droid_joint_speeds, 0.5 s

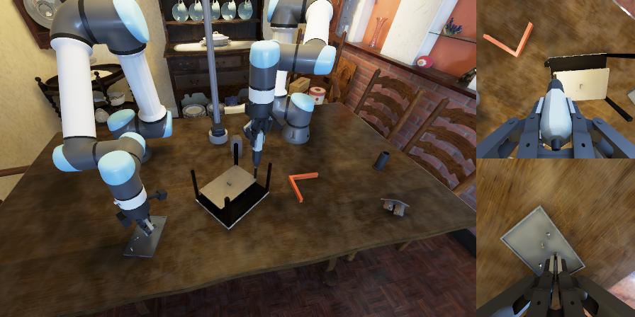R joints -2 12 124 137 91 50, 530 -305 819, 1 -2 -100, 79 61 0, 2. L joints 28 -6 110 104 90 -122, 384 99 1014, 0 0 -100, 50 -87 1, 32. Camera 957 -89 1446, -74 15 -66, 20 98 0

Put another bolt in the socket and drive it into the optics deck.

[-0.09, -0.07, -0.02, -0.26, -0.22, -0.07, 1.00, 0.01, -0.01, -0.06, -0.07, 0.00, 0.01, 0.74]
